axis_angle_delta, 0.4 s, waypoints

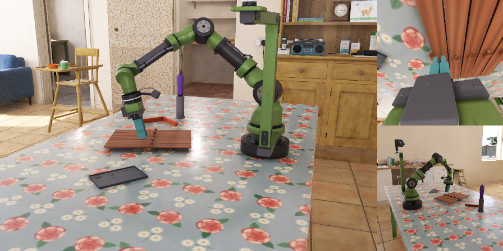R 411 144 58, -22 -7 -97, 35 -94 -1, 6. Camera -163 1224 426, 33 -90 -27, -94 -35 0

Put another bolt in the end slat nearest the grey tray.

position: -0.1 -0.2 -0.8; rotation: -0.68 -0.61 0.40 0.4; gripper: 0.6
